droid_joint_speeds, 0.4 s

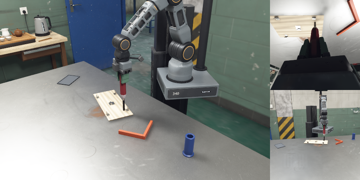R joints 65 11 119 0 49 -3, 222 -341 964, 0 0 -100, 88 48 0, 28. Torso joints 480. Base. Camera 1313 -375 1477, -88 8 -47, 9 100 -2

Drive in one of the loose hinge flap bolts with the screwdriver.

[0.00, 0.01, 0.00, 0.00, -0.01, 0.00, 1.00, 0.000, 0.000, 0.000, 0.000]
